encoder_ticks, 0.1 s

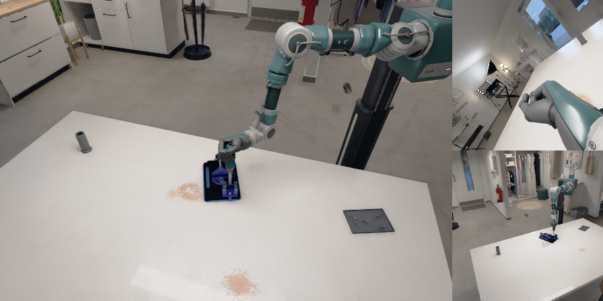R joints 43 100 -124 87 146 73 85, 196 -766 225, 91 -41 -9, -41 -91 1, 0, tips 35 65 102, 20 40 66, 5 37 69, -9 30 66, -21 28 65. Torso joints 773. Base. Camera 874 -909 886, -73 16 -66, 21 98 0
2532,3184,635,3034,3707,2875,3019,0,35,65,102,20,40,66,5,37,69,-9,30,66,-21,28,65,773,0,0,2048

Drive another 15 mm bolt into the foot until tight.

2529,3185,632,3038,3706,2877,3020,0,35,66,102,19,46,58,5,42,55,-10,41,52,-23,41,48,774,0,0,2048
